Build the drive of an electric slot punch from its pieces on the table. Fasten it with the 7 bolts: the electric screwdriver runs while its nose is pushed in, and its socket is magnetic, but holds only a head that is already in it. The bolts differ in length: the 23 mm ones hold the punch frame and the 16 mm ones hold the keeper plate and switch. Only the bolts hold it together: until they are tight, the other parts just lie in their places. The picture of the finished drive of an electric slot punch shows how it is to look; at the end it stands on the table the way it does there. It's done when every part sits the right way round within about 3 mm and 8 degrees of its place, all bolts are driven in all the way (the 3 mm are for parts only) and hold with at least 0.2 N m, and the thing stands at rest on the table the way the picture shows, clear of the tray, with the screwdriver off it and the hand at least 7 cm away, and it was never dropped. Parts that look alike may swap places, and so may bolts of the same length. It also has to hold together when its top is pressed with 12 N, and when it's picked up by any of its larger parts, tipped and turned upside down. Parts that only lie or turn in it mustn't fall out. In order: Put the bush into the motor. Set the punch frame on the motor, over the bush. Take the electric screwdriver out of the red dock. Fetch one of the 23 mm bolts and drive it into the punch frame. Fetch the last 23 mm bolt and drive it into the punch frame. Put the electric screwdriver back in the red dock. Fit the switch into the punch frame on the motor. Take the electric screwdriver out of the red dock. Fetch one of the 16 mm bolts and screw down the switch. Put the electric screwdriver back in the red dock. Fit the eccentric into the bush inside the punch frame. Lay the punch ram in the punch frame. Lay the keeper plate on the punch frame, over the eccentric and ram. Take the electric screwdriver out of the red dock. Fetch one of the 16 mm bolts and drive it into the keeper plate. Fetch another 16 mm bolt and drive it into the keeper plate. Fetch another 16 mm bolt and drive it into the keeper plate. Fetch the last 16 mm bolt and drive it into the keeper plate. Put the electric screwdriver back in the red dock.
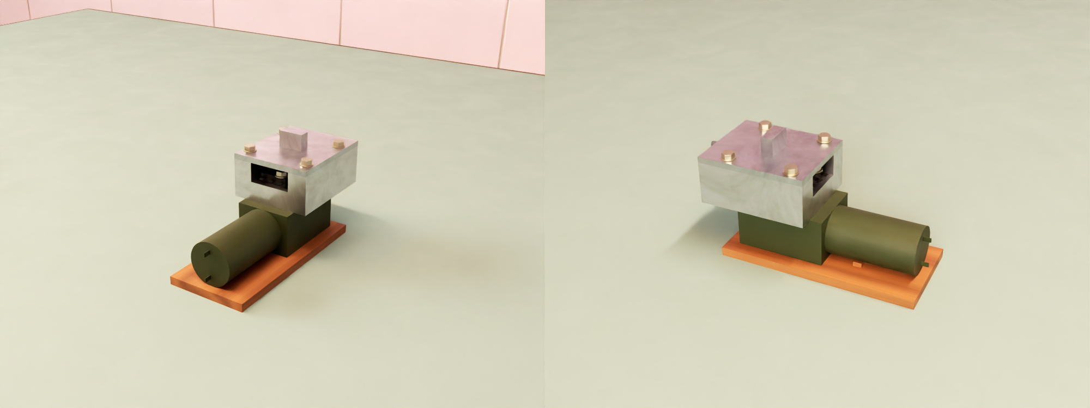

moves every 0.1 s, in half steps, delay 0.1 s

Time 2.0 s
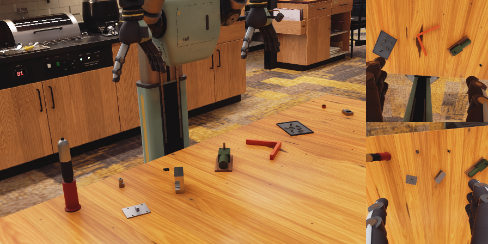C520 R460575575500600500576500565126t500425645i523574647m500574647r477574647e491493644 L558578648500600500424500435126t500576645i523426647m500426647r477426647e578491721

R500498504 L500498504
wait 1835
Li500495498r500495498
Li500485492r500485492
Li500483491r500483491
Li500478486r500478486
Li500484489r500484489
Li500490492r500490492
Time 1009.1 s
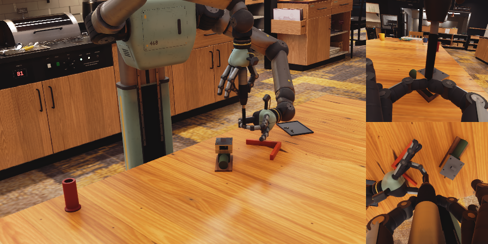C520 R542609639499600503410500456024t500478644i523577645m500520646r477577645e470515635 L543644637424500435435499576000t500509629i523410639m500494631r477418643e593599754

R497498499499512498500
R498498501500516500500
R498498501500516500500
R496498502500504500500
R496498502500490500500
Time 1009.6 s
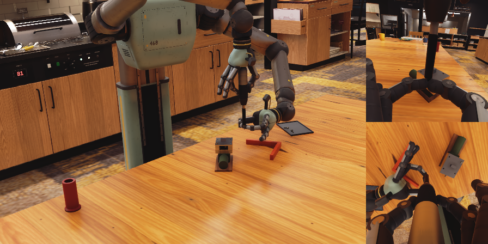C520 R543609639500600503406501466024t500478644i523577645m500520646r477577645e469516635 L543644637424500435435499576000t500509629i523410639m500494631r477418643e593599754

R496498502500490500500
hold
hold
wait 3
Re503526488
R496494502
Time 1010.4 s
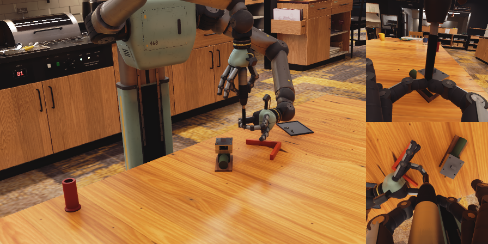C520 R543610639499600503408500462024t500478644i523577645m500520646r477577645e470515635 L543644637424500435435499576000t500509629i523410639m500494631r477418643e593599754

R497494499
R498492501
hold
hold
hold
Lm500504498
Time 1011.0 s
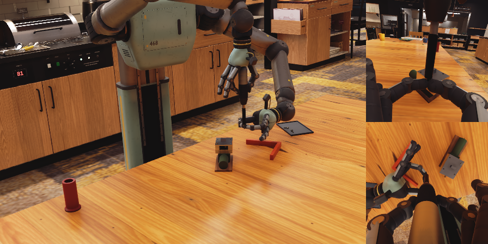C520 R543609639499600503408500462024t500478644i523577645m500520646r477577645e470518633 L543644637424500435435499576000t500510629i523410639m500494631r477418643e594599754

hold
L496498502
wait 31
Lt500499499i500499500m500502499
Lt500500501m500501500
Lt500501500m500499500
Li500500501
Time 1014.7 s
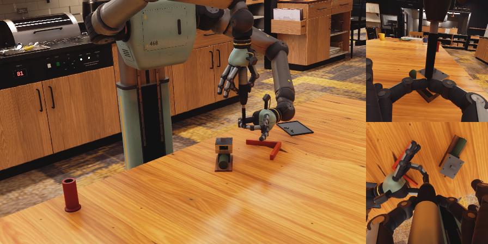C520 R543609639499600503408500462024t500478644i523577645m500520646r477577645e470518633 L543644637424500435435499576000t500510629i523410639m500494631r477418643e594599754

Lt500502500i500502501m500498500
Lt500502500i500501501m500498500
Lt500505500i500499499m500494500r500499499
Lt500507500i500494496m500491500r500490494
Li500489492m500493500r500487492
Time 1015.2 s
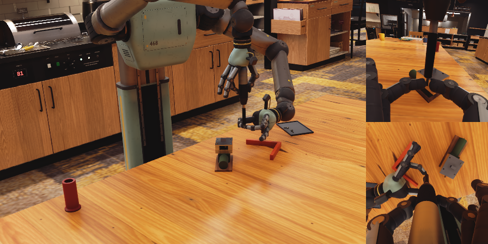C520 R543609639499600503408500462024t500478644i523577645m500520646r477577645e470518634 L543644637424500435435499576006t500513629i523412641m500490631r477417642e594599754

Lt500503500i500491493r500487492
Li500495496r500490492
Li500494495r500493494
Li500494495r500495496
hold
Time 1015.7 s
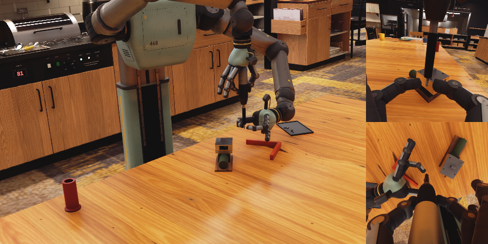C520 R543609639499600503408500462024t500478644i523577645m500520646r477577645e470518633 L543644637424500435435499576015t500517629i523401632m500484631r477400631e594599754

L500500504r500499499
L503500507i500499499
R493496499 L511502513r500500499
R487496495 L517502516r500498498
R474496488 L517502516r500498498
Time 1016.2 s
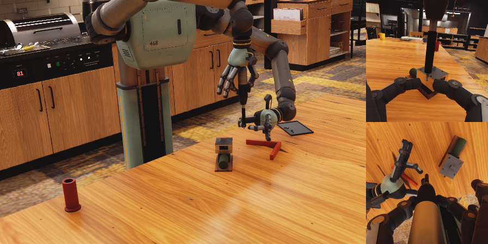C520 R542609639499600503408500462024t500478644i523577645m500520646r477577645e469518633 L545644639424500435435499576015t500517629i523399630m500484631r477401632e594599755

R458494478 L513500514i500498498e504492500
R448498472 L506500504499504498500
R448506472503500501500 L499498489500506496500
R464514480 L496498469504514489500r500497498
R482520491 L497496444506524481500
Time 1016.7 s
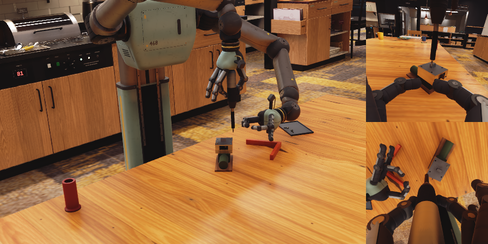C520 R531610632499600504408501462024t500478644i523577645m500520646r477577645e460517626 L547645640422502438438500578015t500517629i523399631m500484631r477402633e595597754

R493518499 L493496426508534476500r500496496
R496512500 L486496416509542473500r500497497
R494504501 L472492416510544471500
L452492428509544469500
L432494442509546469500
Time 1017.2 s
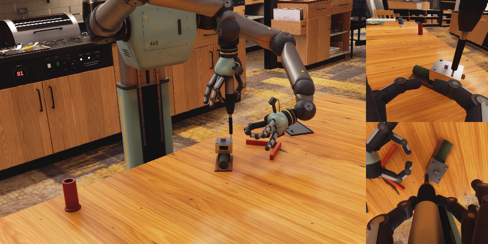C520 R530614631498600504408500462024t500478644i523577645m500520646r477577645e459520624 L543645619408525469470504595015t500517629i523399631m500484631r477398629e592585718

L423498455508546471500
L425502465507540477500
L439512476507530483500
L461518488504518489500
L478520495501510493500
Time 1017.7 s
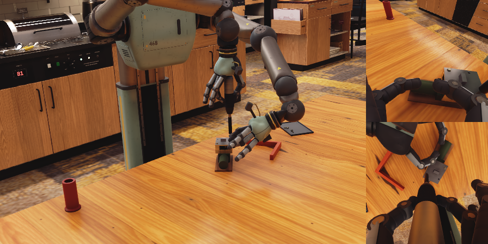C520 R530614631499600504408500462024t500478644i523577645m500520646r477577645e459520624 L526647609411545505506500600015t500517629i523399631m500484631r477398629e567574683

L492522502e473522491
L495518504
L498512505500498500500
hold
L495506504
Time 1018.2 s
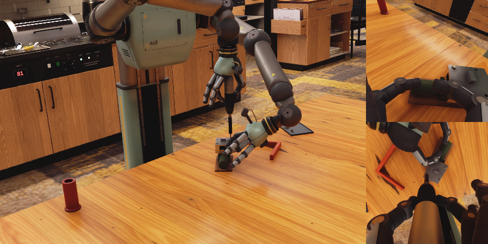C520 R530614632499600504408500462024t500478644i523577645m500520646r477577645e459520624 L524652609412547507508499600015t500517629i523399631m500484631r477398629e561577679

hold
hold
Lt500501501
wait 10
Lt500501501
hold
hold
hold
hold
hold
hold
hold
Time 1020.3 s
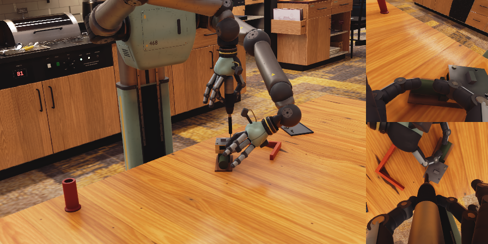C520 R530614631499600504408500462024t500478644i523577645m500520646r477577645e459520624 L524652609412547508508499600016t500518629i523399631m500484631r477398629e561577679

hold
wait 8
Lt500501502
hold
hold
Lt500501501
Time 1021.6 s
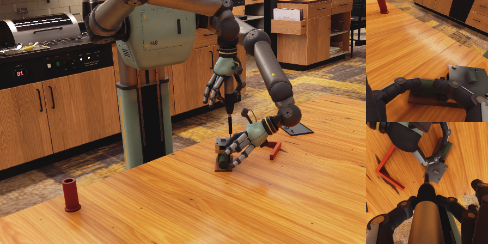C520 R530614631499600504408500462024t500478644i523577645m500520646r477577645e459520624 L524652609412547508508499600016t500518629i523399631m500484631r477398629e561577679

hold
hold
Lt500501500
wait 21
Rm500460476
hold
hold
hold
hold
hold
Lt500501500
Lt500501500
Lt500501500
Lt500500501
hold
hold
hold
hold
hold
hold
hold
R498498501
R498500501
R498502501
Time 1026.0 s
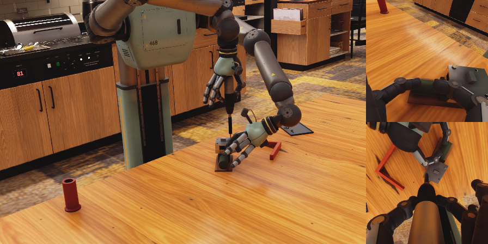C520 R530614631499600504408500462024t500478644i523577645m500520646r477577645e459520624 L524652609412547508508499600016t500518629i523399631m500484631r477398629e561577679

R496504502
R496504502
R498502501
hold
hold
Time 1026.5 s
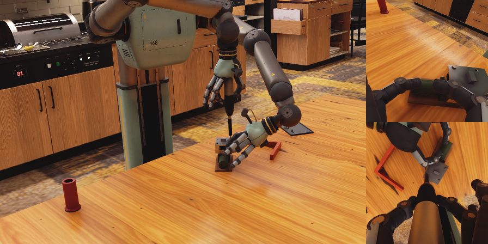C520 R530616631499600504408500462024t500478644i523577645m500520646r477577645e459521624 L524652609412547508508499600016t500518629i523399631m500484631r477398629e561577679

hold
hold
hold
hold
hold
hold
R498498501
hold
hold
hold
Lt500501501
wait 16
Lt500501500
hold
hold
hold
hold
hold
hold
hold
Lt500501501
hold
hold
hold
hold
Lt500500502
hold
hold
hold
hold
L495508504t500501500
L495510504
R498498501 L495514504
R498500501
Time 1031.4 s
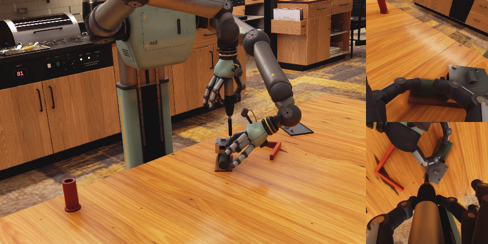C520 R530616632499600504408500462024t500478644i523577645m500520646r477577645e459521624 L524652609412547508508499600016t500518629i523399631m500484631r477398629e560577679

hold
hold
hold
hold
Lt500499501
hold
hold
Lt500499500
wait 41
R498502501
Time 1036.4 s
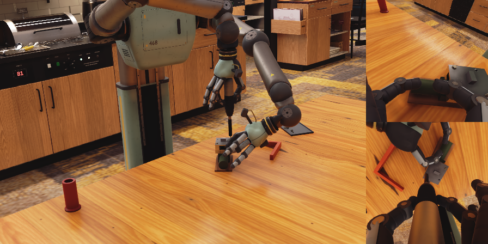C520 R530616632499600504408500462024t500478644i523577645m500520646r477577645e459521624 L524652609412547508508498600016t500518629i523399631m500484631r477398629e560577679

R498508501
R498512501
R498512501
R498512501
R496514502
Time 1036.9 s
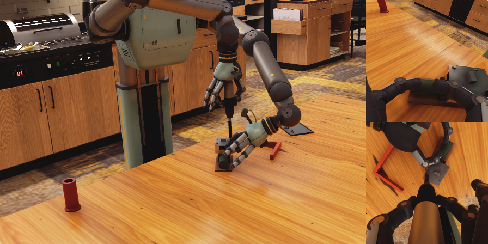C520 R530618632499600504408501462024t500478644i523577645m500520646r477577645e459522623 L524652609412547508508498600016t500518629i523399631m500484631r477398629e560577679

hold
R498510501
R498512501
R496514502
Rt500527488
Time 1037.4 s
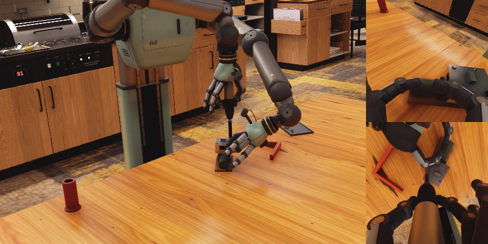C520 R530619632499600504408501462024t500478644i523577645m500520646r477577645e460523623 L524652609412547508508498600015t500517629i523399631m500484631r477398629e559577679

hold
R496514502 Lt500500501
hold
R496514500
hold
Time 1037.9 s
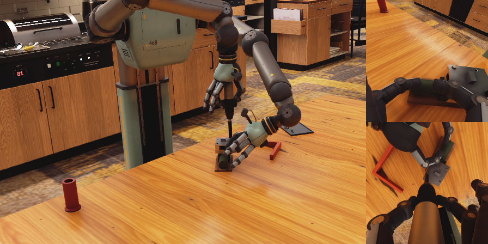C520 R529619632499600504408501462024t500478644i523577645m500520645r477577645e460523623 L524652609412547508508498600015t500517629i523399631m500484631r477398629e559577679

R496516502
hold
Rm500460477
hold
hold
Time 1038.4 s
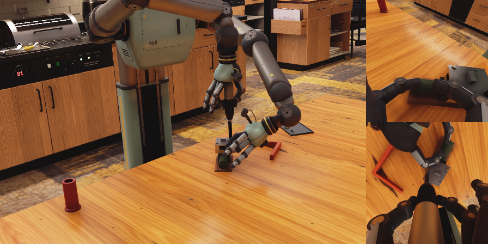C520 R529620632499600504408501462024t500478644i523577645m500520645r477577645e460523623 L524652609412547508508498600015t500517629i523399631m500484631r477398629e559577679

Lt500501502
hold
hold
R496514502
hold
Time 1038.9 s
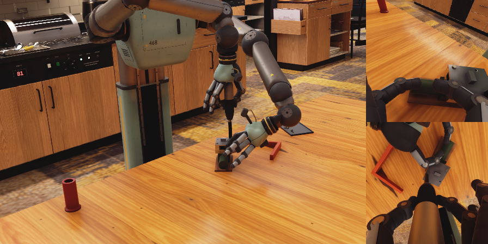C520 R529620632499600504408501462024t500478644i523577645m500520645r477577645e460523623 L524652609412547508508498600016t500518629i523399631m500484631r477398629e559577679

R496514502 Lt500501501
hold
hold
R496514502
hold
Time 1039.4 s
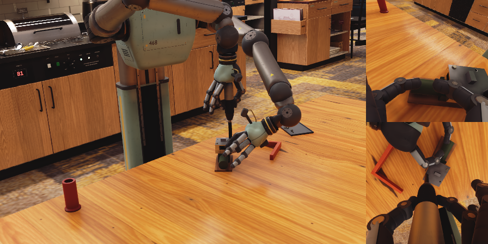C520 R529620632499600504408501462024t500478644i523577645m500520645r477577645e460523623 L524652609412547508508498600016t500518629i523399631m500484631r477398629e559577679

hold
Re504554480
R496514502e504554480
hold
R496514497501500502500
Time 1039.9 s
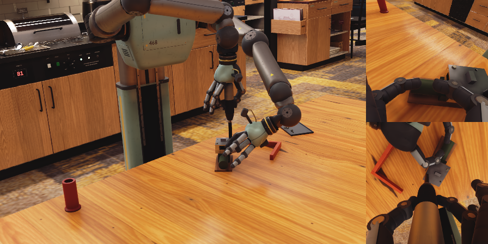C520 R530621632499600504408501462024t500478644i523577645m500520645r477577645e460527621 L524652609412547508508498600016t500518629i523399631m500484631r477398629e559577679

R496514502t500528487m500460478
R496514502
hold
R496514500
hold
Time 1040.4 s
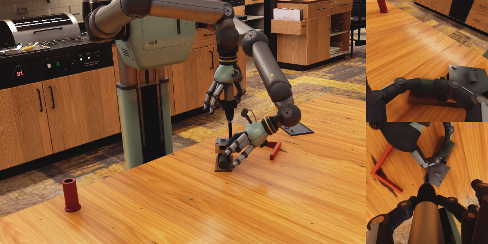C520 R530621632499600504408501461024t500478644i523577645m500520645r477577645e460529621 L524652609412547508508498600016t500518629i523399631m500484631r477398629e559577679

R496516500
hold
hold
hold
hold
hold
hold
hold
hold
hold
hold
hold
Lt500502501
hold
hold
hold
hold
Lt500502501
hold
hold
hold
Lt500501501
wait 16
R496506500e504498505
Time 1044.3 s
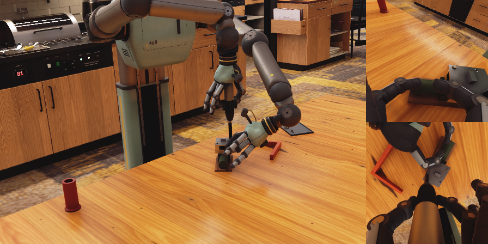C520 R530621632499600504408501461024t500478644i523577645m500520645r477577645e460529621 L524652609412547508508498600016t500518629i523399631m500484631r477398629e559577679

R496496497e503480510
R498490496e503474512
R496490497
R497480499m500460477e501474511
R498464501
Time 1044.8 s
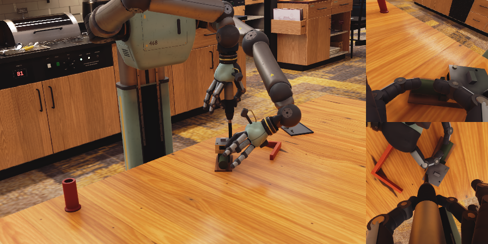C520 R529619631498600504408500461024t500478644i523577645m500520646r477577645e460525622 L524652609412547508508498600016t500518629i523399631m500484631r477398629e559577679

R499458503 L496504506t500504501m500496500
R497462504 L494494505495498504500t500509501m500492500
R498474501502500499500 L494488505t500511501
R497484499506500495500 L497486504t500510501
R497486495511502486500 L497480504t500502500
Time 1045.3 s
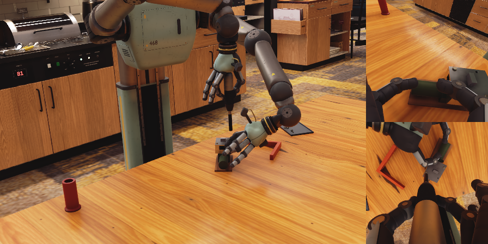C520 R529611631499600505408501461020t500480644i523577645m500518645r477577645e458518624 L524651609412546507507499600029t500525630i523399631m500478631r477398629e562576680

R498484492518502478500 L495472504t500494499m500501500
R497480490524502473500 L501476506496500497500t500490499m500505500
R497478486529504468500e417532458 L512490512493502495500t500493499
R498478487527504469500 L533502526487508491500m500505500
R500480491524502473500 L555506540479514484500t500498500m500505500
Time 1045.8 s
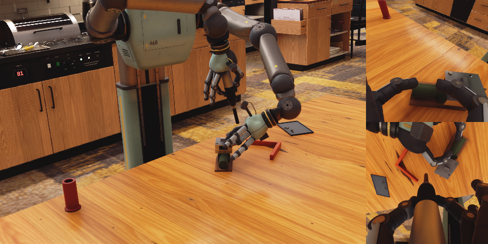C520 R530606629520595523410527466020t500480644i523577645m500518645r477577645e440524614 L525646610412548506508503600023t500521629i523399631m500480631r477398629e567571682

R502484495519502480500 L573506549473518477500
R499490498512502488500 L582508558469522473500t500497500
R498494501505500493500 L585508561468524471500t500500499i500499499m500502499
L586508558471526472500t500496497i500501500m500508496r500503503
L584510555473528471500t500493496i500503503m500513493r500506505e519458522
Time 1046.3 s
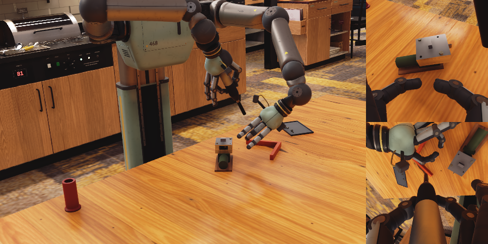C520 R531603627536586536416546473020t500480644i523577645m500518645r477577645e428531609 L545649623426567505528524593016t500519629i523399631m500485631r477398629e581556691

Re506504499 L583510553474530470500t500499501m500498501r500500501
L578510560475532472500t500500502i500496496r500497498e523470533
L572510572477534471500t500502502e531476545
L563504579479534470500i500496496e535476554
L555506587481534469500e538480564
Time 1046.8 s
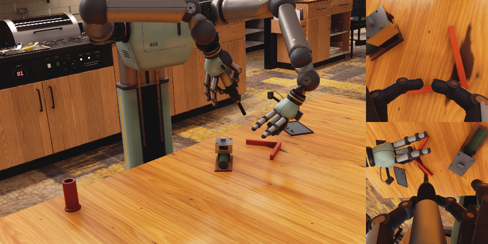C520 R531603627536586537416546473020t500480644i523577645m500518645r477577645e428531609 L568653639448585504560534573012t500516629i523400631m500486630r477397629e589545703

L552508588483534470500e535492568
R498498501 L554508587487536469500r500498498e535502572
L551508586490538469500e532510576
L549510592490538469500e529518584
L546510586492536470500e527526583
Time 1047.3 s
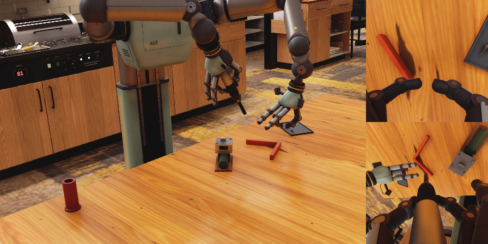C520 R531603627536586537416546473020t500480644i523577645m500518645r477577645e429531609 L584655663475597502588521542014t500517629i523398629m500485631r477399631e600543725

L543510579494534474500e520534577
L533518564497528479500e513536558
L524526544499518485500e507534537
L512520521500510491500
L503516510500504496500
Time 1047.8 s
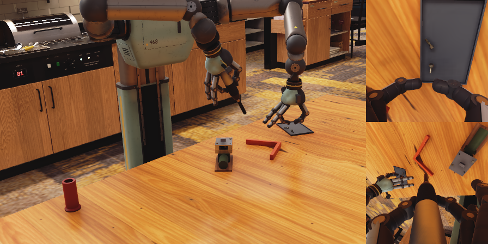C520 R531603627536586536416547473020t500480644i523577645m500518645r477577645e429531609 L596660682497600501599503515014t500517629i523398629m500485631r477399631e605550744

L499504503
L497502504
hold
hold
hold
hold
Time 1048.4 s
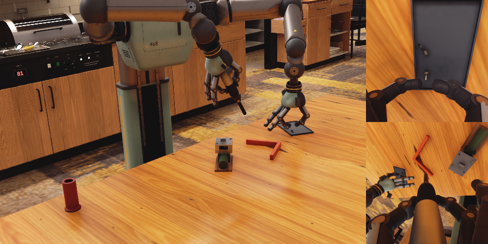C520 R531603627536586537416546473020t500480644i523577645m500518645r477577645e429531609 L596663683499600501599501513014t500517629i523398629m500485631r477399631e605552745

hold
hold
hold
hold
hold
hold
hold
Rt500526488
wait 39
Rm500461477
hold
hold
hold
hold
hold
hold
hold
hold
hold
hold
hold
hold
hold
hold
hold
hold
hold
hold
hold
L498500501
L498504501
L498510501
L499516503499498498500
L499520503
L499518503499498498500
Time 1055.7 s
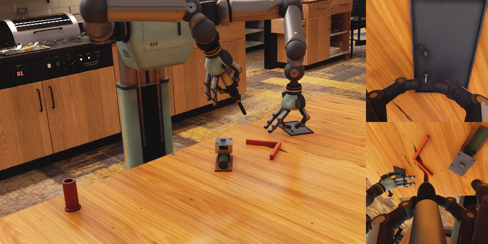C520 R531603627536586537416546473020t500480644i523577645m500518645r477577645e429531609 L597665683499600500599501514014t500517629i523398629m500485631r477399631e605553745

L498512501
L497504499
hold
L498502501
Lt500498500m500499502r500498498
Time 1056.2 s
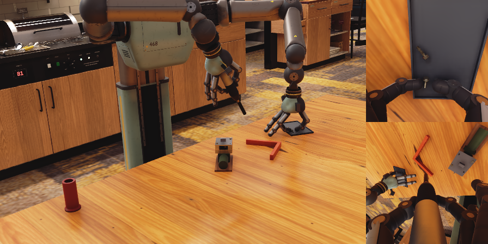C520 R531603627536586536416546473020t500480644i523577645m500518645r477577645e429531609 L597668683500600500599500515013t500517629i523398629m500486629r477399631e605555744

L498502501t500495500m500503502
Lt500495500
Lt500495500m500503502
Lt500496500m500503501
Lt500496500m500503501
Lt500496500m500504501
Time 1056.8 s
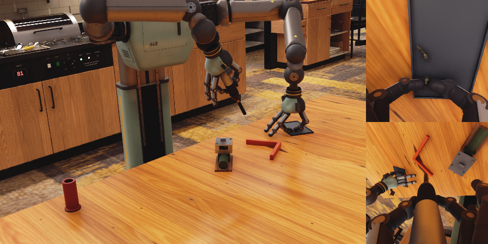C520 R531603627536586537416546473020t500480644i523577645m500518645r477577645e429532609 L597668683500600500599500515002t500511629i523398629m500491629r477400631e605555744

Lt500496500
Lt500500499m500501500r500498498
Lt500499498i500503503m500503498r500501500
Lt500498498i500505504r500504503
Lt500497498i500506505m500504498r500505504
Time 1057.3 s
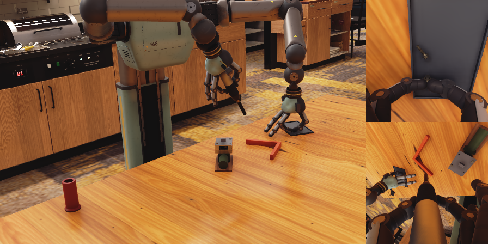C520 R531603627536586537416546473020t500480644i523577645m500518645r477577645e429531609 L597668683500600500599500515000t500509629i523398630m500493630r477401632e605555744

Li500506505r500503502
Li500506505r500503502
Li500507505r500503502
Li500507504
Li500507504r500502502
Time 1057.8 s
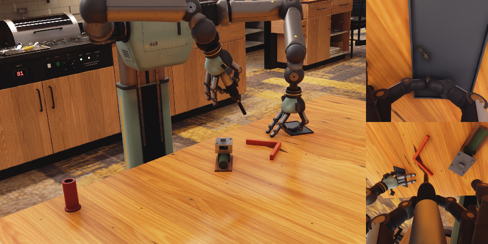C520 R531603627536586537416546473020t500480644i523577645m500518645r477577645e429531609 L596668683499600500599501515000t500509629i523406636m500493629r477406637e605555744

Li500507504
L502500504i500507504
L500496504
L499488503
L499482503
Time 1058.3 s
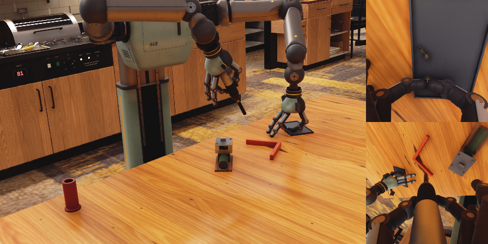C520 R531603627536586537416546473020t500480644i523577645m500518645r477577645e429531609 L596668683499600500599501515000t500509629i523409638m500493630r477407637e605554744

L498480501t500498499i500504503
L498484501i500503502r500501501
L498490501i500504502
hold
hold
